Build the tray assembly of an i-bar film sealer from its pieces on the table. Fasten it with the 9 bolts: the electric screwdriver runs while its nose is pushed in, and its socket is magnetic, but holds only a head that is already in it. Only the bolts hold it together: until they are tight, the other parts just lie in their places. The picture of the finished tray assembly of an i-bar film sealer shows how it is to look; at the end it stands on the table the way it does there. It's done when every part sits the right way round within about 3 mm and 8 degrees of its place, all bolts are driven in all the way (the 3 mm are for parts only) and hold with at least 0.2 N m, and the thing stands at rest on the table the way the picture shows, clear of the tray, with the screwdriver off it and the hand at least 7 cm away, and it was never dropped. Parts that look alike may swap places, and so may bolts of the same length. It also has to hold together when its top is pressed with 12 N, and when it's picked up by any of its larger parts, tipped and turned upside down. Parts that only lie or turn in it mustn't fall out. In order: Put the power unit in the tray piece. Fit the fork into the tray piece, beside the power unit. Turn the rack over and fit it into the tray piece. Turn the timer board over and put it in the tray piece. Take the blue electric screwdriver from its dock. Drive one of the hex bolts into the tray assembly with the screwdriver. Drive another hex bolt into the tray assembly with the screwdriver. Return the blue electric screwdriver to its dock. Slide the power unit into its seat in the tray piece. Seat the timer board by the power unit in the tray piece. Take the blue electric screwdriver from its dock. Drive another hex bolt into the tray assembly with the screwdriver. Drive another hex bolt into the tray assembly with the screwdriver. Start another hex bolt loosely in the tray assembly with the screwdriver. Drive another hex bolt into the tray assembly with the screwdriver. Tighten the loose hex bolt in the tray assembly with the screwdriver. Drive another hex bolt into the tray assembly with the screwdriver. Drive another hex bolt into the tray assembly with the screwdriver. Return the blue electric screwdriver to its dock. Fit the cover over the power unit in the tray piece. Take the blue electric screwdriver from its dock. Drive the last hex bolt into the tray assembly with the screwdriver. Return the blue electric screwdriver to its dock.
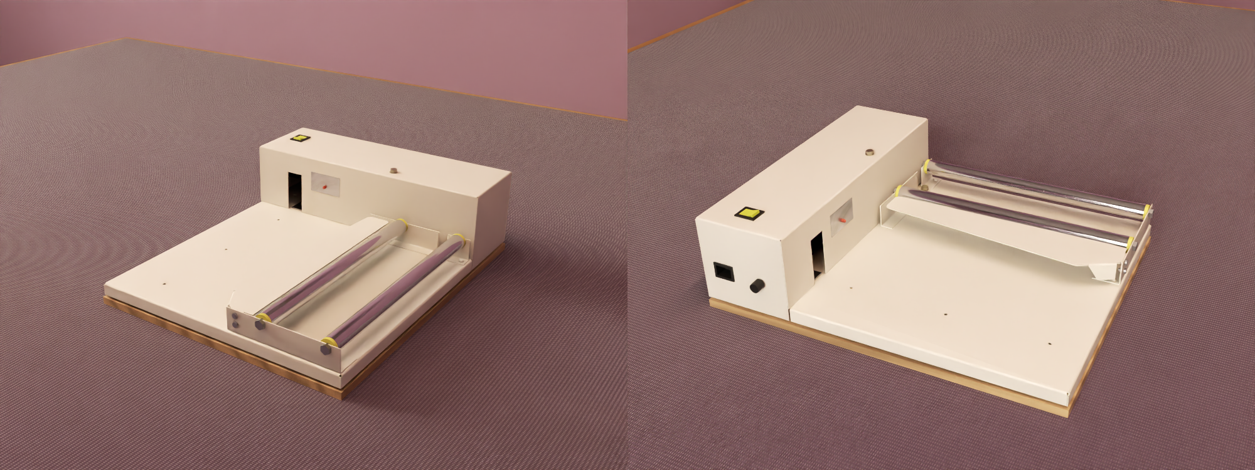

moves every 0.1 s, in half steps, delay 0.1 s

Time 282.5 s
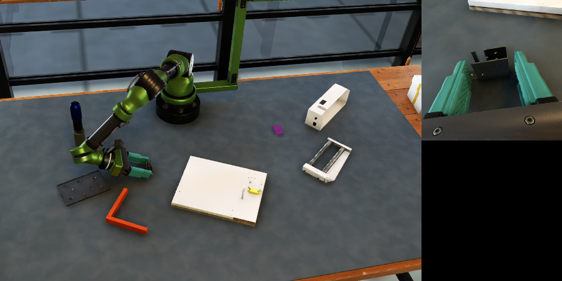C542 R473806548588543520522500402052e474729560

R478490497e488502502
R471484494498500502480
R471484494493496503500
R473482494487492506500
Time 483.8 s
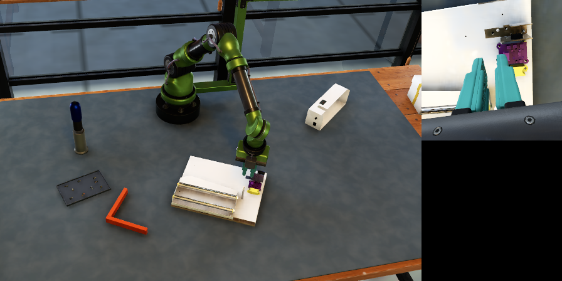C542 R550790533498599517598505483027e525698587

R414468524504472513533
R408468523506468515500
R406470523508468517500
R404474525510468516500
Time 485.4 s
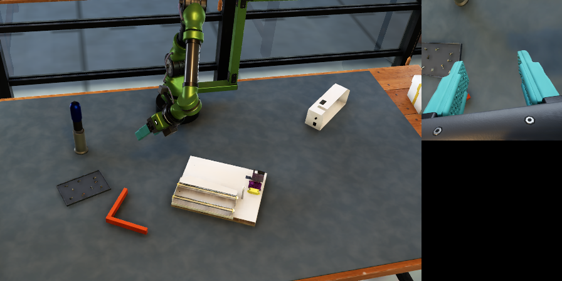C542 R465773555439575524562526574060e503683603

R401498526524474514500
R404502525524476514500
R408504525526478516500
R410506526528480514500
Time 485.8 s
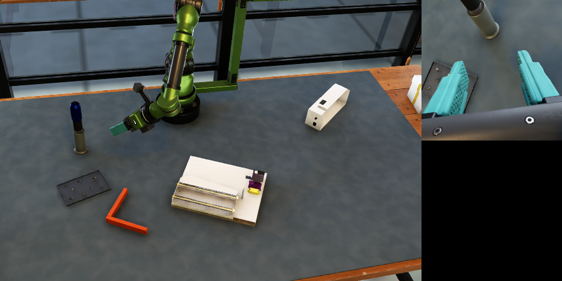C542 R443773561426563525544516588060e501684601

R414506524527482512500
R420506523523484511500
R437504519519486511500
R456502512513490508500
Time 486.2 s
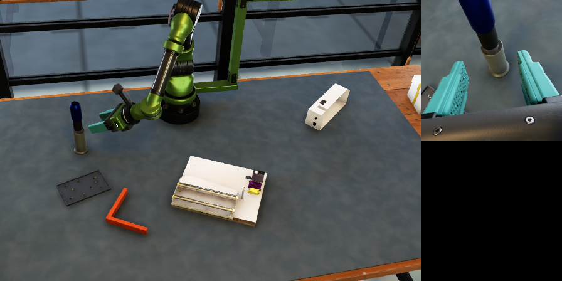C542 R426775566418551526532502595060e499687595

R477502507
R492500503502498502500
hold
R500500498500500500500
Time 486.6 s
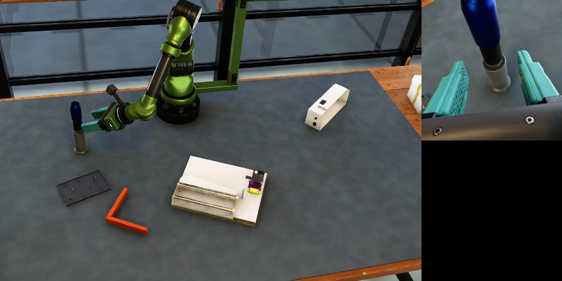C542 R423775567417549526529500596060e499687593

hold
hold
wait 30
R495504503
R487508506
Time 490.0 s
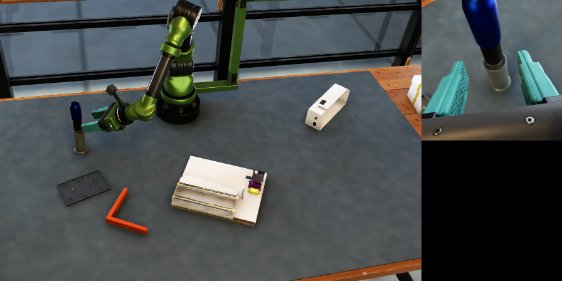C542 R422775567417549526530500596060e499688593

R479514509
R471520508e497514475
R468522510
R469522508
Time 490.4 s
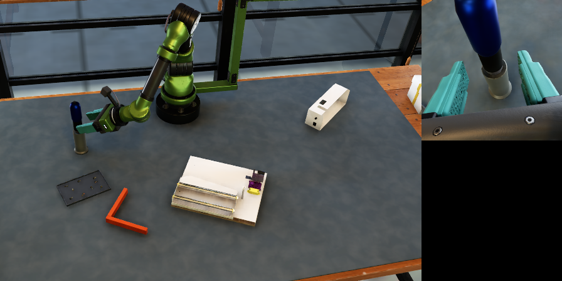C542 R416779569417549526530500595060e498690588

R473518508
R477514507
R483510506
R487506504
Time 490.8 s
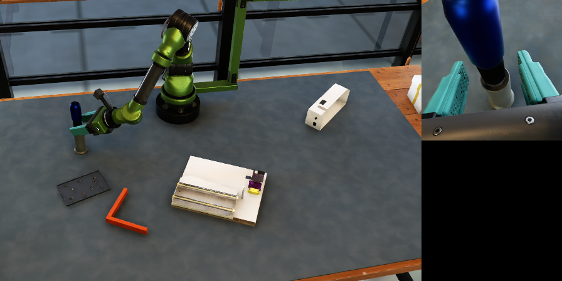C542 R411782570417549526530500595060e496692585

R494504501
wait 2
R500500500500500500460
R500500500500500500460
R500500500500500500460
hold
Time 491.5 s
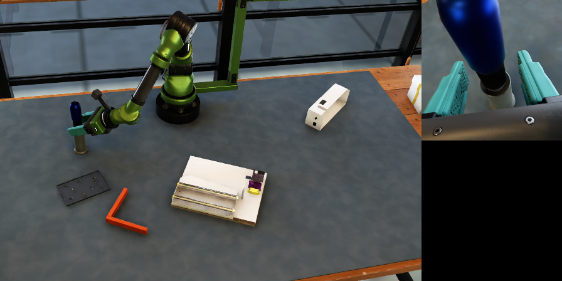C542 R410783570417549526530500596060e495693584

hold
R500500500500500500460
R500500500500500500466
hold
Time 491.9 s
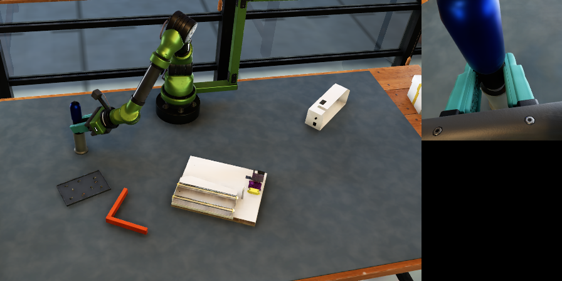C542 R410783570417549526530500596030e495693584

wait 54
R500498500
R500490502
R500478502
R500466500
R500454500
R500444500
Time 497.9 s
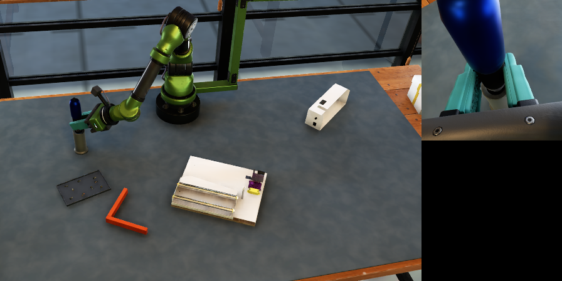C542 R410778571417549526529500596030e495689590

R498440498
R500442498498502500500
R500446498496504499500
R503458496488508496500
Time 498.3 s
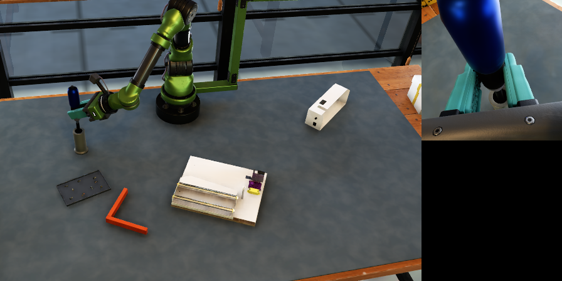C542 R410765571417550526531501595030e495684601

R505474493480512495500
R507492491473518492500
R508504487465524489500
R508510487461530488500
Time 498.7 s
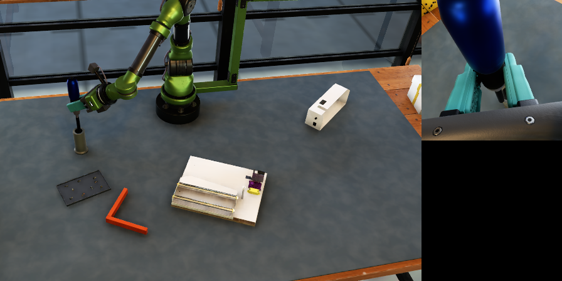C542 R412761569423559526542515590030e494682605

R510512485461534488500
R512514486464536487500
R512516488465536487500
R512516488467538487500
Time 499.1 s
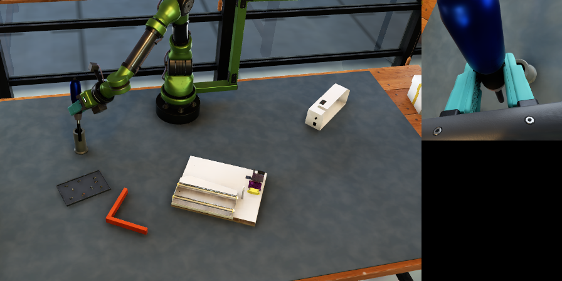C542 R414764566437573525565533568030e492683604

R512514488468540485500
R512512486470540486500
R512512486474542486500
R512514488476544484500
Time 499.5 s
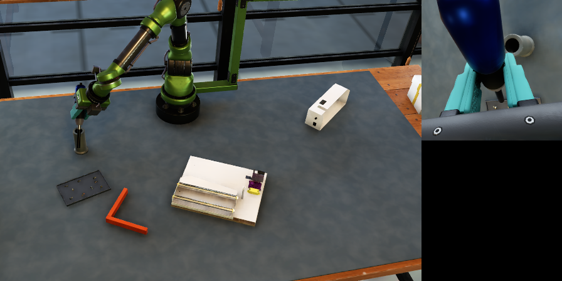C542 R417767563453585523586537536030e490684601

R510514487478544485500
R512512488480546485500
R514512488482548485500
R512510488484548486500
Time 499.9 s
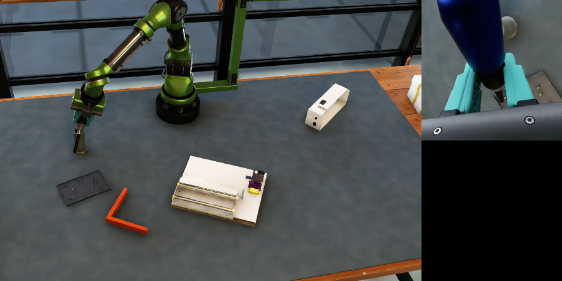C542 R419770560472594521596529498030e486686596

R512510488486548484500
R512512488488548482500
R510510487492548483500
R510510487494548483500
